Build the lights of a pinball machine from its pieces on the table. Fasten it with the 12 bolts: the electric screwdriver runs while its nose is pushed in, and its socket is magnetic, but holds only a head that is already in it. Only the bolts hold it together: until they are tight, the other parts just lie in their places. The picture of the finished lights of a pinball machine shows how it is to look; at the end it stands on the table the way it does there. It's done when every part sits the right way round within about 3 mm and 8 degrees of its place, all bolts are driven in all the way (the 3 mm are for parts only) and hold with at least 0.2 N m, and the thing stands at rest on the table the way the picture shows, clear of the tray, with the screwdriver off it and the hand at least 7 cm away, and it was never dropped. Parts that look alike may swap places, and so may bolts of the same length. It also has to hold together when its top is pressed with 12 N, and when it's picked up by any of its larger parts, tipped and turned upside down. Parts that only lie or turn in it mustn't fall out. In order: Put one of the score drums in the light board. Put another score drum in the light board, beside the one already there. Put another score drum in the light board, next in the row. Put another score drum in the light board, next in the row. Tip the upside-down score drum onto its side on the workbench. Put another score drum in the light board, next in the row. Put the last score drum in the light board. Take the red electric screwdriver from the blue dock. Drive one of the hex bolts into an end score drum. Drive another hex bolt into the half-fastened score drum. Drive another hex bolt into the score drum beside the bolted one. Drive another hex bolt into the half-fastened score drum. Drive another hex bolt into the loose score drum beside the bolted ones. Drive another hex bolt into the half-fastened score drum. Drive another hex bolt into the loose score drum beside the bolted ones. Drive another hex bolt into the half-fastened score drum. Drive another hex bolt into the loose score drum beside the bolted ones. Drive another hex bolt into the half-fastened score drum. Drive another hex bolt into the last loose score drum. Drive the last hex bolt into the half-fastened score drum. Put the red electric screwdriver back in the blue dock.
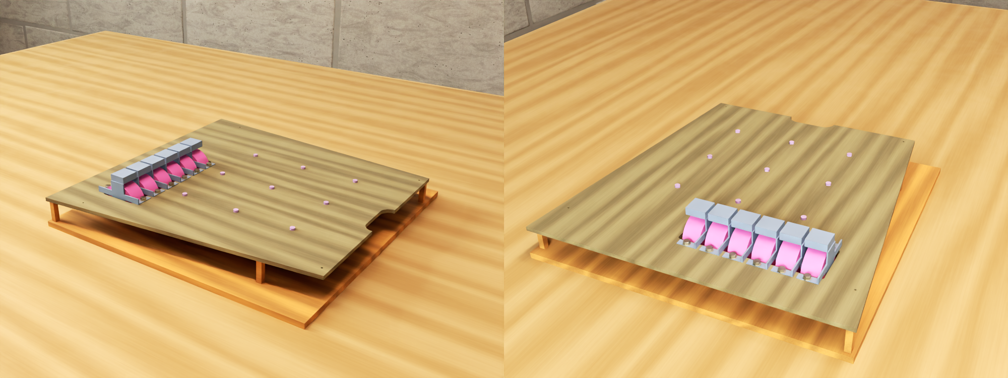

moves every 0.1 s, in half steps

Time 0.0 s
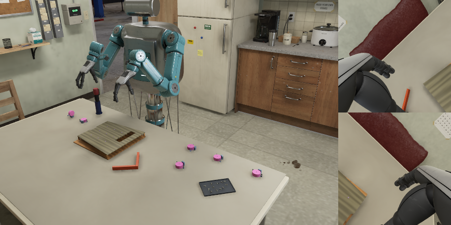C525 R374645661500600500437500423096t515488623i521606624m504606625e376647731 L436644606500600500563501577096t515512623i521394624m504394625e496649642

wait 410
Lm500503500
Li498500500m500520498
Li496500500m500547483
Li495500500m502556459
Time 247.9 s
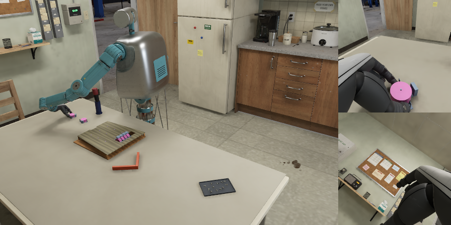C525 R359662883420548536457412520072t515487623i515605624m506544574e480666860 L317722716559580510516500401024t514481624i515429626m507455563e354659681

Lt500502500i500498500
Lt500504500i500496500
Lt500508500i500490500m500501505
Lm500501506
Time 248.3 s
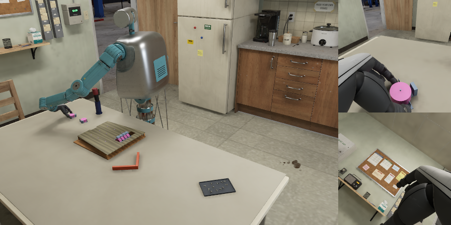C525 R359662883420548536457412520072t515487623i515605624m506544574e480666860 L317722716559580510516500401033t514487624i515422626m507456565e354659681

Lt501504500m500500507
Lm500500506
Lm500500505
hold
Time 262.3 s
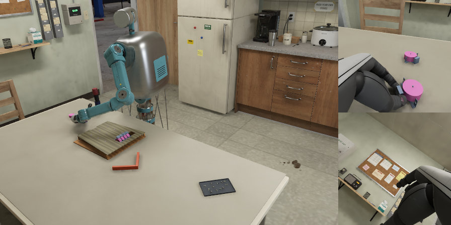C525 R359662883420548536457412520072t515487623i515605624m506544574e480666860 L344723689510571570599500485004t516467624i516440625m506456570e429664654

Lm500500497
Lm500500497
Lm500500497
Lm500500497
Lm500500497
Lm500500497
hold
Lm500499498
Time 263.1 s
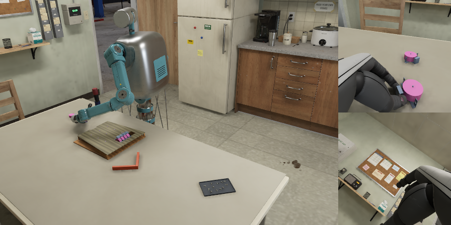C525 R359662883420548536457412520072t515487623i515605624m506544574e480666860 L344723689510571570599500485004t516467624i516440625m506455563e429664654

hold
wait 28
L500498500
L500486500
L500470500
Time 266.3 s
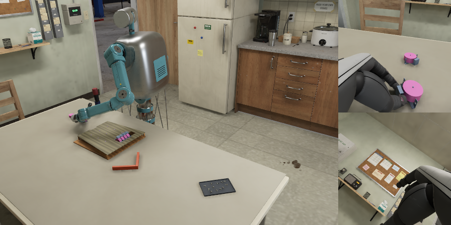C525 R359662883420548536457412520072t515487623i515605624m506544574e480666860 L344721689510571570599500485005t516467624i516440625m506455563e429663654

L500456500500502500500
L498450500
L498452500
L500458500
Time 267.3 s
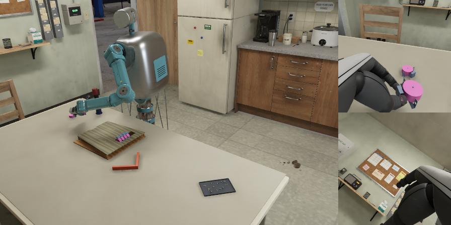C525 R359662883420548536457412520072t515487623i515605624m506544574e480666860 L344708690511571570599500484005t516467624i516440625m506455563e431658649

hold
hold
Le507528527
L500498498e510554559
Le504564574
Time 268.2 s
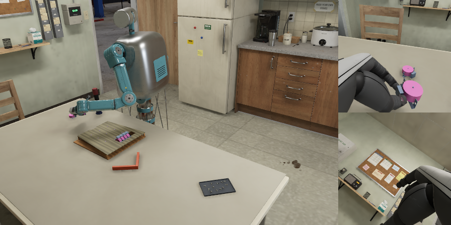C525 R359662883420548536457412520072t515487623i515605624m506544574e480666860 L344708689510571570599501485005t516467624i516440625m506455563e430676672

Le464540573
hold
hold
hold
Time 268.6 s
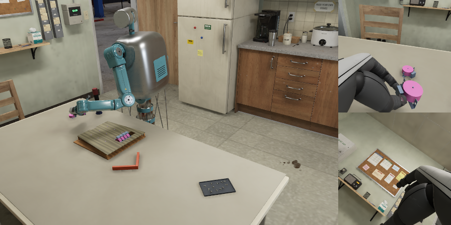C525 R359662883420548536457412520072t515487623i515605624m506544574e480666860 L344708689511571570599501484005t516467624i516440625m506455563e425681682

hold
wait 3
L500500498
L503494481493496497500e499498496
L507488456487492494500
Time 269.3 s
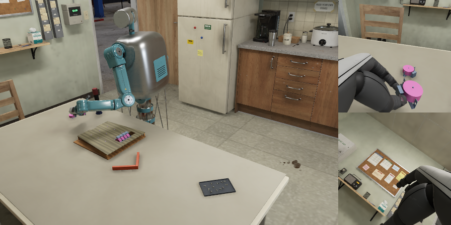C525 R359662883420548536457412520072t515487623i515605624m506544574e480666860 L344708688511572569599499485005t516467624i516440625m506455563e425681681

L506482430481490493500
L505478410474488492500
L506478404472486491500
L506480404472484491500
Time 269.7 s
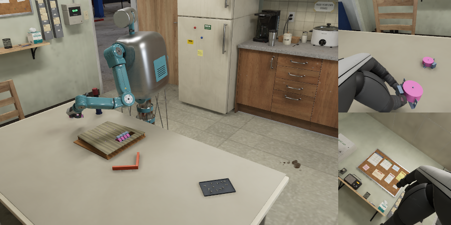C525 R359662883420548536457412520072t515487623i515605624m506544574e480666860 L345704670509582556600492495005t516467624i516440625m506455563e426677672

L506478404472486491500
L508476401472486491500e494476454
L508476403472486491500
L508476405472484491500
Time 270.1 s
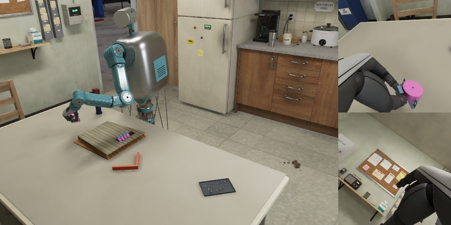C525 R359662883420548536457412520072t515487623i515605624m506544574e480666860 L346699648510591539599486508005t516467624i516440625m506455563e425672662

L517480406474482488500
L526486404476480488500
L537490408477478486500
L546494413479474485500
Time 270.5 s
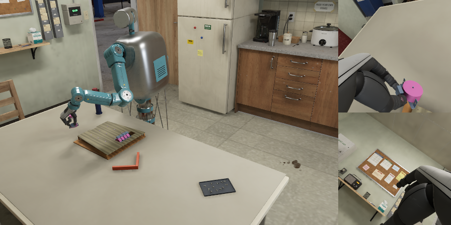C525 R359662883420548536457412520072t515487623i515605624m506544574e480666860 L352696627514596524595480525004t516467624i516440625m506455563e427665655

L555498416479472485500
L557500417479472485500
L557502417481472485500
L557502419481472485500
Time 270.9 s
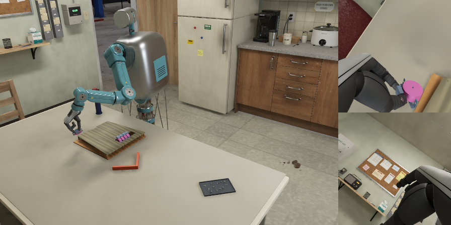C525 R359662883420548536457412520072t515487623i515605624m506544574e480666860 L364696608521597514584475548004t516467624i516440625m506455563e431661652

L555502420481472485500
L553500420481472485500
L556498422481470485500
L561498429481470485500
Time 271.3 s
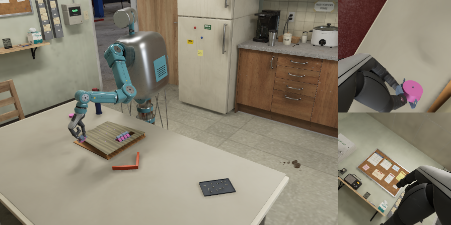C525 R359662883420548536457412520072t515487623i515605624m506544574e480666860 L376696591529595507569474568004t516467624i516440625m506455563e432657649

L567498442485470484500
L576500457487468484500
L580502470489468486500
L583502478490468488500
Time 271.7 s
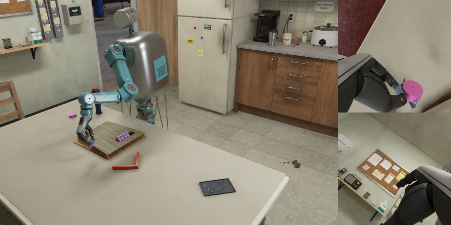C525 R359662883420548536457412520072t515487623i515605624m506544574e480666860 L390696581537593505551475582004t516467624i516440625m506455563e436655649

L586500479492466487500t502487496
L585500477491466485500
L585500477491466485500
L585498477491466485500
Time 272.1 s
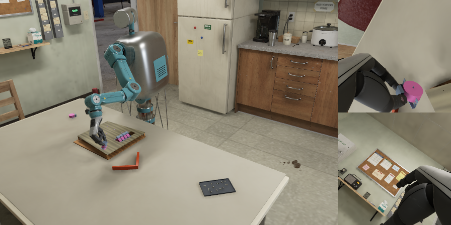C525 R359662883420548536457412520072t515487623i515605624m506544574e480666860 L411696576545589511523477595004t516467624i516440625m506455563e440653650

L584500480491468485500
L582502480491468485500
L581502488492466487500
L579500497494466487500
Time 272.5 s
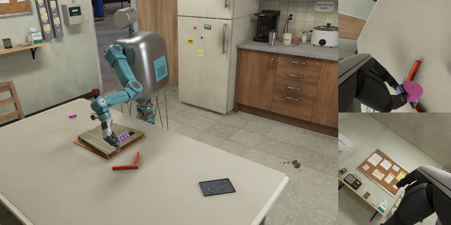C525 R359662883420548536457412520072t515487623i515605624m506544574e480666860 L429696572550585517497482598004t516467624i516440625m506455563e442652650

L577500511496466487500t501488496
L575502522496466487500
L574502528498466486500
L570500533500466486500
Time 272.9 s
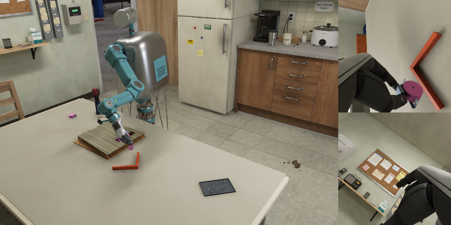C525 R359662883420548536457412520072t515487623i515605624m506544574e480666860 L445696576552581528470486595004t516467624i516440625m506455563e445652651

L569500537500466486500
L569502537498466486500
L569502537498466486500
L569502539500464486500
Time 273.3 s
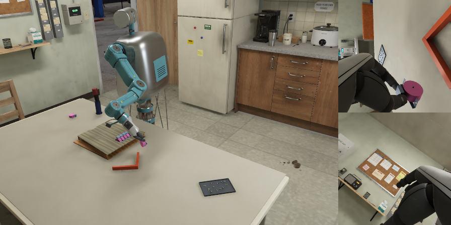C525 R359662883420548536457412520072t515487623i515605624m506544574e480666860 L460696584551576540446492584004t516467624i516440625m506455563e448652654

L569500539500464486500
L571500539500466486500
L567500533500470488500
L557502525500474490500t500488496
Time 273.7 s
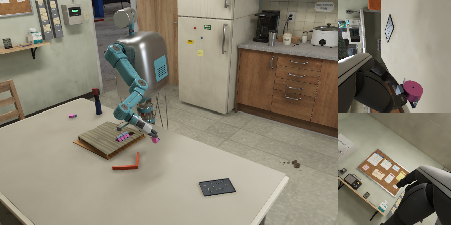C525 R359662883420548536457412520072t515487623i515605624m506544574e480666860 L475696593546572552426498568004t516467624i516440625m506455563e450651655

L533502515499484494500
L511500504
hold
L500500500
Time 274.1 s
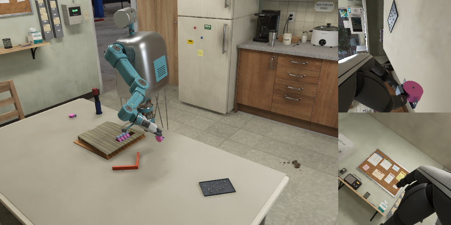C525 R359662883420548536457412520072t515487623i515605624m506544574e480666860 L480696595544571555422500562004t516467624i516440625m506455563e450651655

hold
hold
Lt501488497
B501500500
B508498500
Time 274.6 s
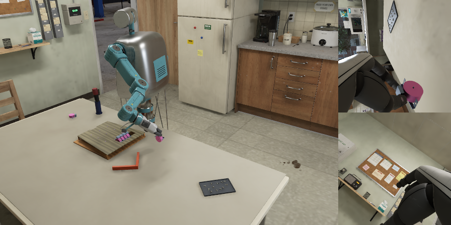C525 R359662883420548536457412520072t515487623i515605624m506544574e480666860 L479697595544571555422500562004t516467624i516441625m506455563e450651655

B521495500
B534491501
B544489501
B552487501
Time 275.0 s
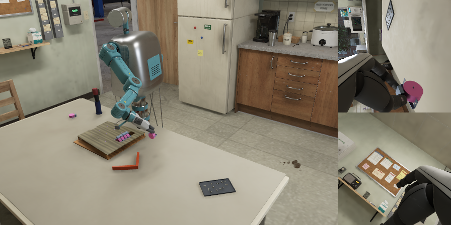C525 R345662893420548536457412520072t515487623i515605624m506544574e469666869 L467696605544571555422500562004t516467624i516441625m506455563e439651664

B557486501
B560485501
B559485501
B555486501
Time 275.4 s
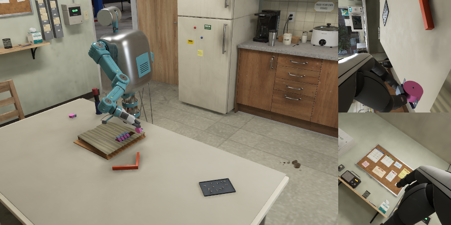C525 R323662910420548536456412520072t515487623i515605624m506544574e448666886 L446696623544571555422500562004t516467624i516441625m506455563e419651681

B549488501
B540490501
B530492500
B518496500
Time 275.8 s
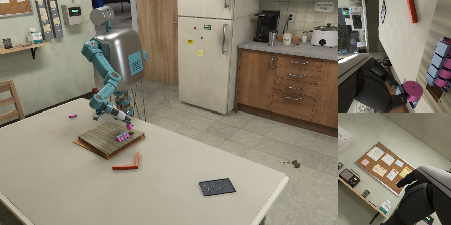C525 R310662921420548535456412520072t515487623i515605624m506544574e433666898 L433696633544571555422501562004t516467624i516441625m506455563e404651693

hold
hold
hold
hold
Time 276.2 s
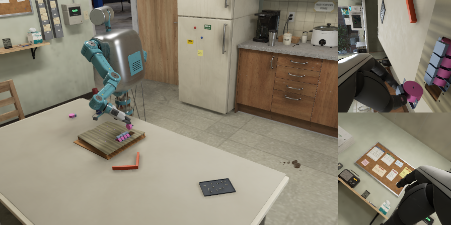C525 R310662920420548535456412520072t515487623i515605624m506544574e431666898 L433697633544571555421500562004t516467624i516441625m506455563e403651693

hold
hold
hold
hold
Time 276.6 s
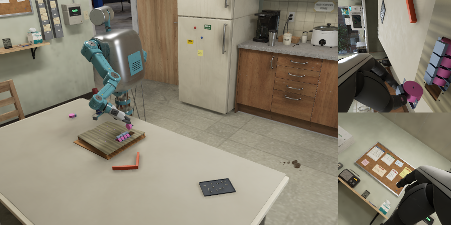C525 R310662920420548535456412520072t515487623i515605624m506544574e431666898 L433696633544571555421500562004t516467624i516441625m506455563e403651693

hold
hold
Lt502487496
hold
hold
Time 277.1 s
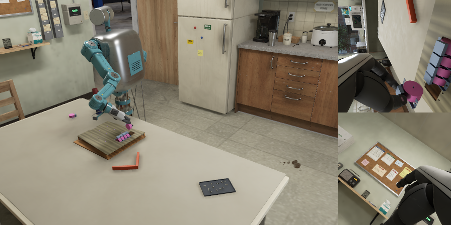C525 R309662920420548535456412520072t515487623i515605624m506544574e431666898 L432696633544571555421500562004t516467624i516441625m506455563e403651693

hold
Lt501487496
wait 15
Lt500487496
hold
hold
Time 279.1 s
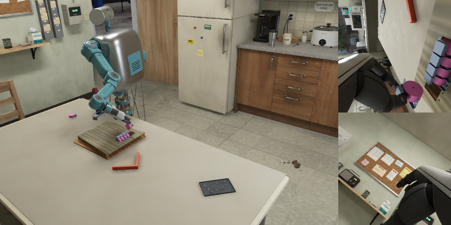C525 R309662920420548535456412520072t515487623i515605624m506544574e431666898 L432696633544571555421500562004t516467624i516441625m506455563e403651693

hold
hold
hold
hold
Lt501487496
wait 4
Lt501489497i502512496
L500500502492500503500t501491498i501510497
L503502504485502509500t501492498i501508497
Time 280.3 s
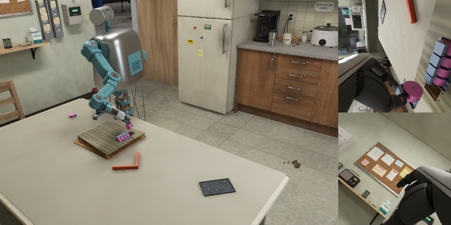C525 R309662920420548535456412520072t515487623i515605624m506544574e431666898 L432696633543572554421501562005t515468624i516441625m506455563e403651694

L503514504485502509500t501493498i501507498
L500526502491500506500t501493498
L500532500494500503500t501494498i501506498
L500530500m500500501
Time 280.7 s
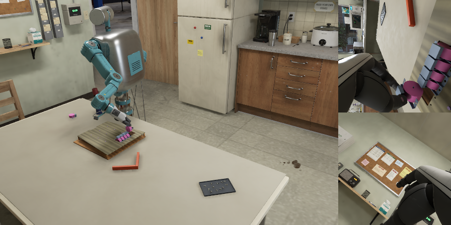C525 R309662920420548535456412520072t515487623i515605624m506544574e431666898 L433701633540578548422502562005t516468624i516440625m506455563e405654698

L500518502i501506498
L500506500t500494499
Lm500501501
hold
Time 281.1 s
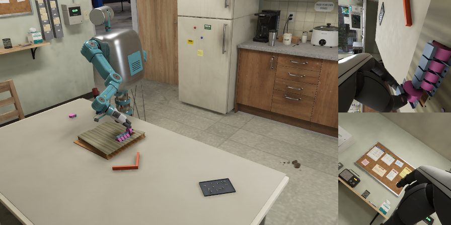C525 R309662920420548535456412520072t515487623i515605624m506544574e431666898 L433704633540578547422502562005t516468625i516440625m506455564e404654698

Li500505499m500500501
Lm500500501
hold
Li501506498m500500501
